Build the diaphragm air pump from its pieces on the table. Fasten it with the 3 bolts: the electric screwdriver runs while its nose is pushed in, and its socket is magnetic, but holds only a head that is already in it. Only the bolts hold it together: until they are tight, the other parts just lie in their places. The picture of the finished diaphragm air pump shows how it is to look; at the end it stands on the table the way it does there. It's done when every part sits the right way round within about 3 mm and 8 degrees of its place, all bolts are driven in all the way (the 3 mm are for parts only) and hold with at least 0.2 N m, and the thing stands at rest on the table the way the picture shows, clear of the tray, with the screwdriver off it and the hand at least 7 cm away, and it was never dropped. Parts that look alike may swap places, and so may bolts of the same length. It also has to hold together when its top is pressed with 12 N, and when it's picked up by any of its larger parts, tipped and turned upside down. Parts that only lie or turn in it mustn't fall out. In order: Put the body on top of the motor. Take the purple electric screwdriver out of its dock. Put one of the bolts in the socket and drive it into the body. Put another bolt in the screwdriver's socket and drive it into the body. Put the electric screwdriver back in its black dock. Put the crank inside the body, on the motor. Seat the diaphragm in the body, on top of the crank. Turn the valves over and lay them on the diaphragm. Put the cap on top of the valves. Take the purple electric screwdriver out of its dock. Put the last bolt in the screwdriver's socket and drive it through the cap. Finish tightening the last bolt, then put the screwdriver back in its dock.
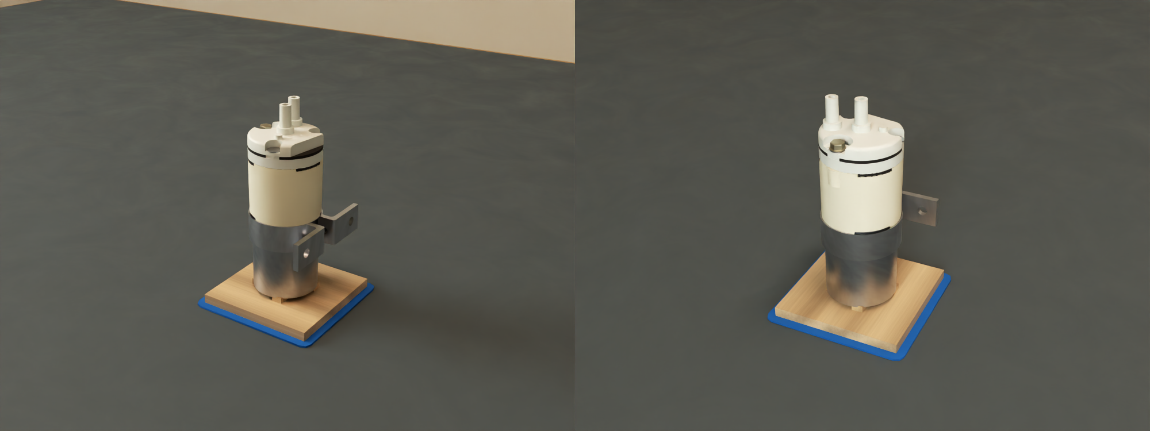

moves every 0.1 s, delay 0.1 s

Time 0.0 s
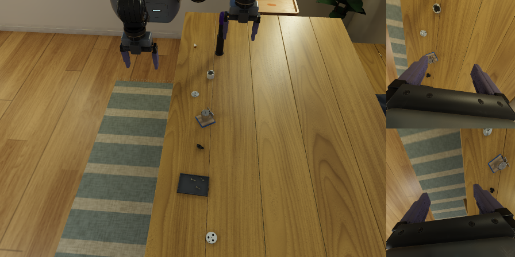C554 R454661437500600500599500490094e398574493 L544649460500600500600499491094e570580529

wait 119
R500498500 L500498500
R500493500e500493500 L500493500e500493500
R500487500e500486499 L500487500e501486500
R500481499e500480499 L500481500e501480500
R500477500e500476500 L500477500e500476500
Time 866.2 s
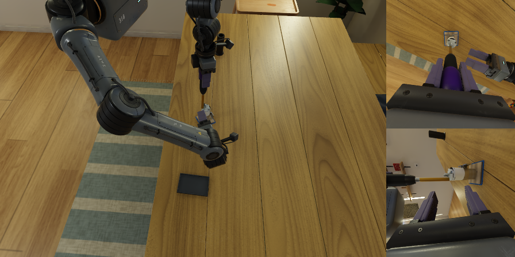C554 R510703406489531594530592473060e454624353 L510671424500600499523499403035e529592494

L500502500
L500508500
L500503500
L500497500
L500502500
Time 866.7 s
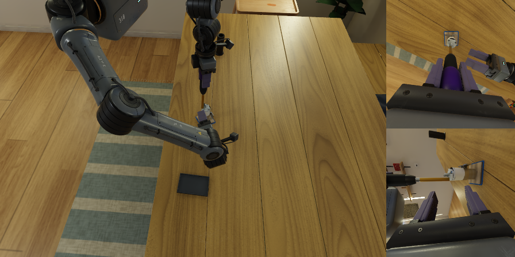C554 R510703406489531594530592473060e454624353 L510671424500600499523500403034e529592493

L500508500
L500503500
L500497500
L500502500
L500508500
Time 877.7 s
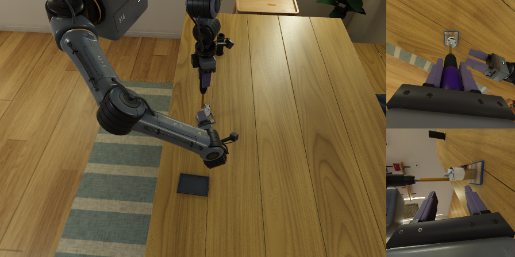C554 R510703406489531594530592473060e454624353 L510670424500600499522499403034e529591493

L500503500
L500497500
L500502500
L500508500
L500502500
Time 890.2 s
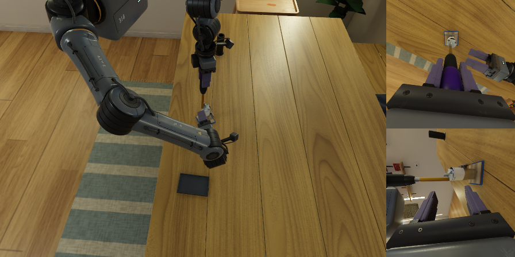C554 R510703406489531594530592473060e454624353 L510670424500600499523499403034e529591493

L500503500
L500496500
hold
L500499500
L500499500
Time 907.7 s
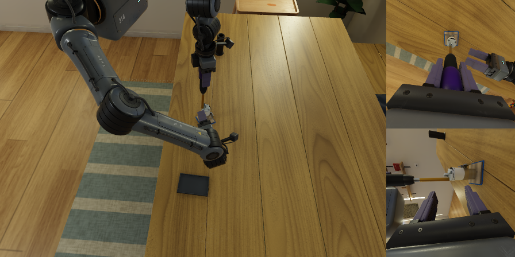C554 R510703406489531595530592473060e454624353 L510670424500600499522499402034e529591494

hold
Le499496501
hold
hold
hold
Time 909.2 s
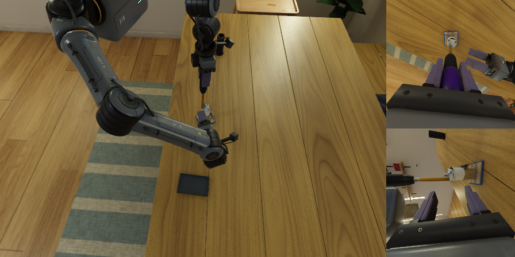C554 R510703406489531595530592473060e454624352 L510670425500600499522499402034e529590494

hold
hold
hold
hold
hold
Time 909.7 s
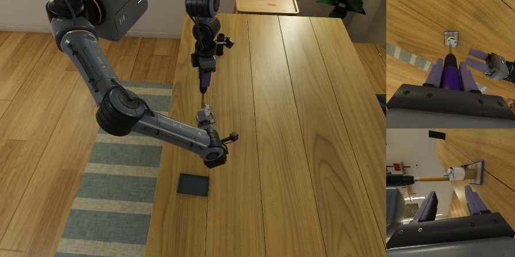C554 R510703406489531595530592473060e454624352 L510670425500600499522499402034e529590494

hold
hold
hold
hold
hold
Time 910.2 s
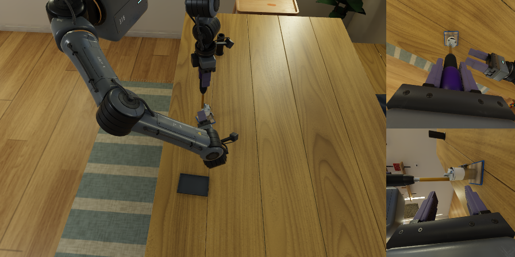C554 R510703406489531595530592473060e454624352 L510670425500600499522499402034e529590494

hold
hold
hold
hold
L500503500
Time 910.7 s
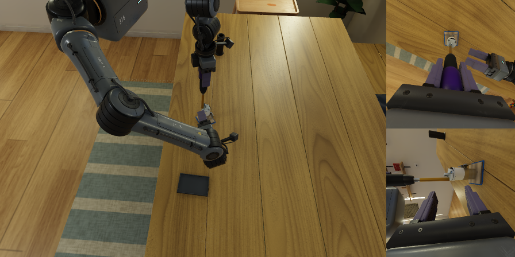C554 R510703406489531595530592473060e454624352 L510670425500600499522499402034e529590494

L500508500
L500505500
L500498500
L500501500
L500507500
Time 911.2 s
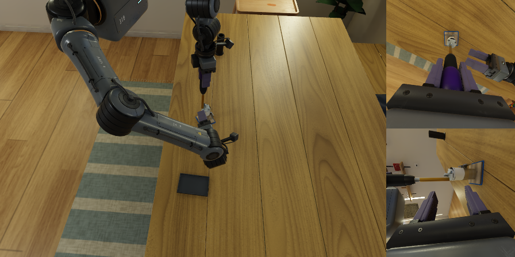C554 R510703406489531594530592473060e454624352 L510670424500600499523499403034e529591494

L500505500
L500498500
L500500501
L500507501
L500505500
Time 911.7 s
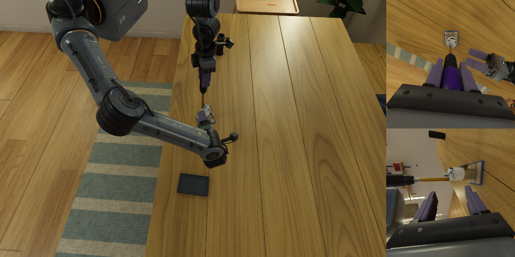C554 R510703406489531594530592473060e454625352 L510671424500600499522499403034e529591494

L500498500
L500500500
L500507500
L500505500
L500498500
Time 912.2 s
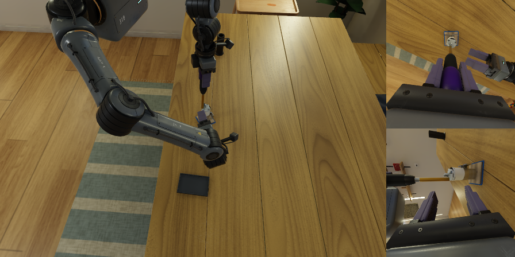C554 R510703406489531594530592473060e454625352 L510671424500600499522499403034e529591494

L500500501
L500507500
L500505500
L500498500
L500500501
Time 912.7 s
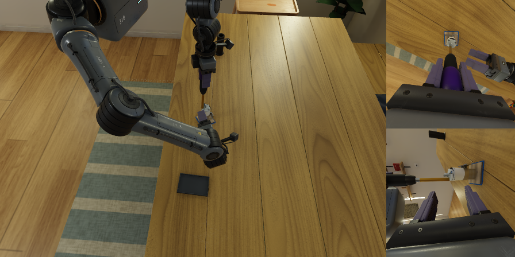C554 R510703406489531594530592473060e454624352 L510671424500600499523500403034e529591493

L500507500
L500505500
L500498500
L500500500
L500507500
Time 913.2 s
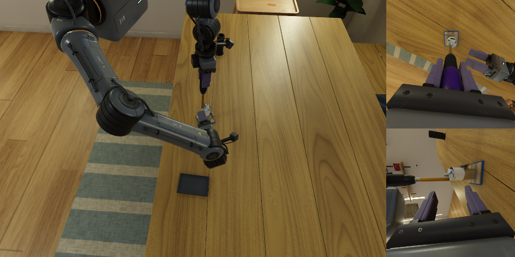C554 R510703406489531594530592473060e454624352 L510671424500600499523499403034e529591494

L500505500
L500498500
L500500501
L500507500
L500505500
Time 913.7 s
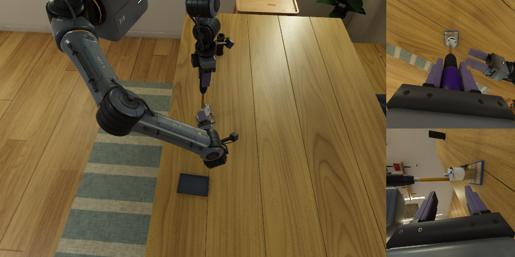C554 R510703406489531594530592473060e454625352 L510671425500600499522499403034e529591494

L500498500
L500500500
L500507500
L500505500
L500498500
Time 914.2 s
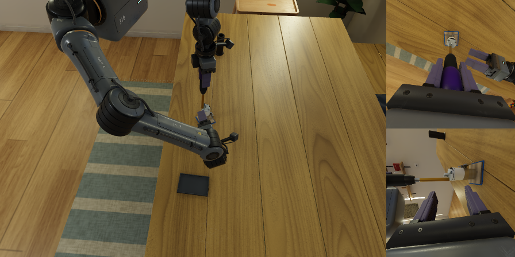C554 R510703406489531594530592473060e454624352 L510671424500600499522499403034e529591494

L500500501
L500507500
L500505500
L500497500
L500500500
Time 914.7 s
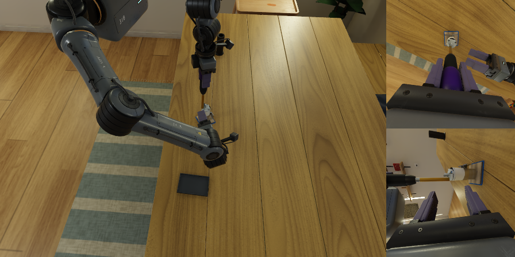C554 R510703406489531594530592473060e454624352 L510671424500600499523500403034e529591493

L500508500
L500505500
L500497500
L500500501
L500508500
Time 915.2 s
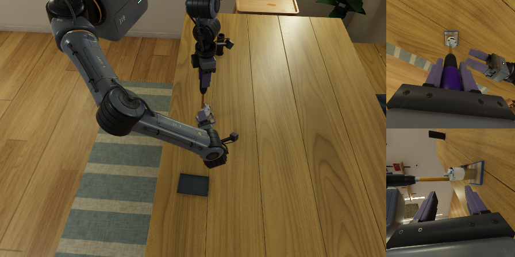C554 R510703406489531594530592473060e454624352 L510670424500600499523499403034e529591494

L500504500
L500497500
L500500500
L500508500
L500505500
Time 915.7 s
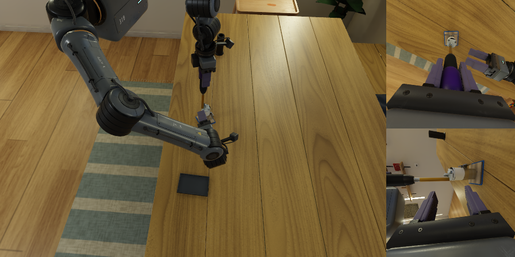C554 R510703406489531595530592473060e454625352 L510671424500600499522499402034e529591494

L500497500
L500500500
L500507500
L500504500
L500497500
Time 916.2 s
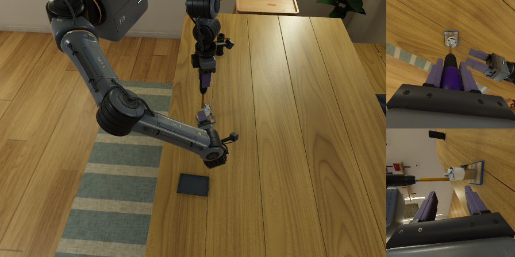C554 R510703406489531594530592473060e454624352 L510671424500600499522499403034e529592494

L500500500
L500507500
L500505500
L500497500
L500500500
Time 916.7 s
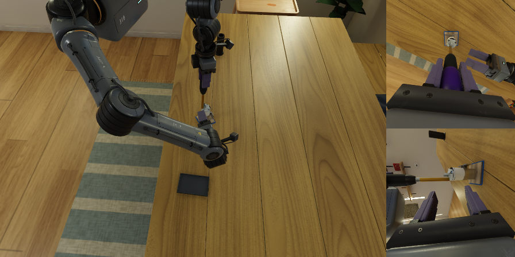C554 R510703406489531594530592473060e454624352 L510671424500600499523499403034e529592494

L500507500
L500504500
L500497500
L500500500
L500507500
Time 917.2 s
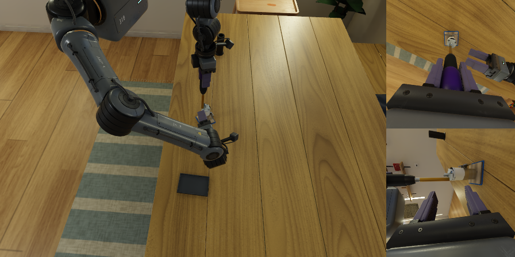C554 R510703406489531594530592473060e454624352 L510670424500600499522499403034e529591494

L500505500
L500497500
L500500500
L500507500
L500504500
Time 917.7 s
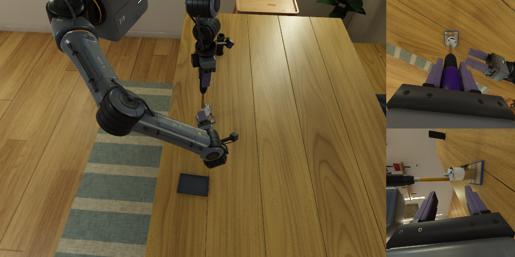C554 R510703406489531594530592473060e454625352 L510671424500600499522499402034e529592494

L500497500
L500500500
L500507500
L500504500
L500497500
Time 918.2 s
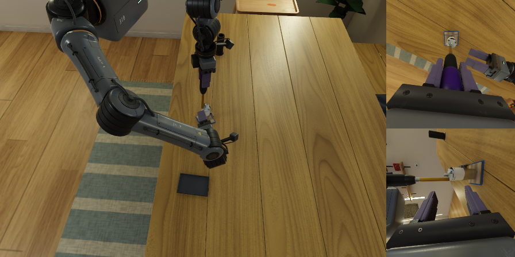C554 R510703406489531594530592473060e454624352 L510671424500600499522499403034e529592494

L500500500
L500507500
L500505500
L500497500
L500496500
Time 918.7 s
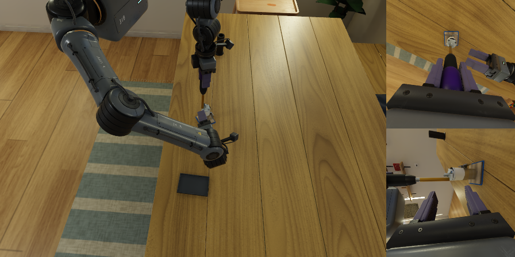C554 R510702406489531594530592473060e454624352 L510671424500600499523499403034e529592493

hold
L500499500
hold
Le500495500
hold
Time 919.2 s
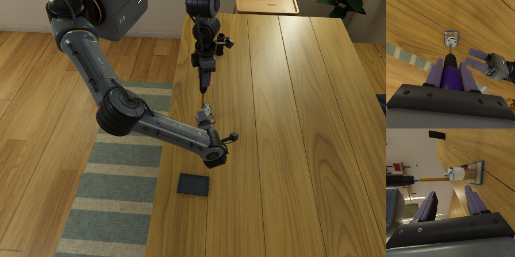C554 R510703406489531595530592473060e454624352 L510670425500600499522499402034e529591494

hold
hold
hold
hold
hold
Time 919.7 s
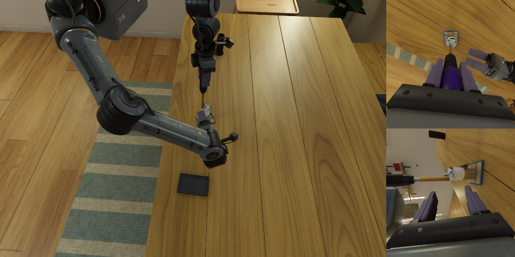C554 R510703406489531595530592473060e454624353 L510670425500600499522499402034e529590494

L500504500
L500508500
L500504500
L500497500
L500501500
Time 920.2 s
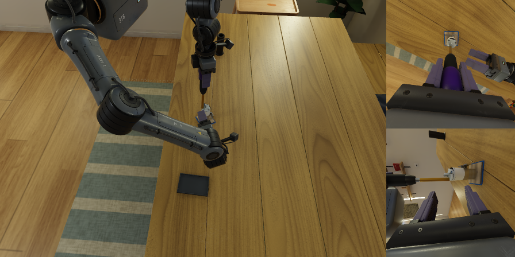C554 R510703406489531594530592473060e454624353 L510671424500600499523499403034e529591493

L500508500
L500504500
L500497500
L500501501
L500508500
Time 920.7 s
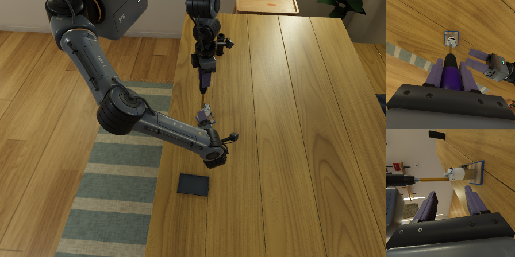C554 R510703406489531594530592473060e454624353 L510670424500600499523499403034e529590493

L500504500
L500497500
L500501501
L500508500
L500504500
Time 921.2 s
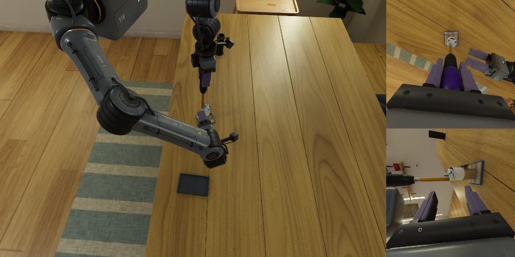C554 R510703406489531594530592473060e454624353 L510671425500600499522499402034e529591494

L500497500
L500501500
L500508500
L500504500
L500497500
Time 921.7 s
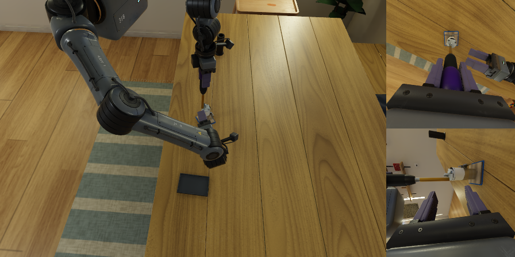C554 R510703406489531594530592473060e454624353 L510671424500600499523499403034e529591493

L500501500
L500508500
L500504500
L500497500
L500501500
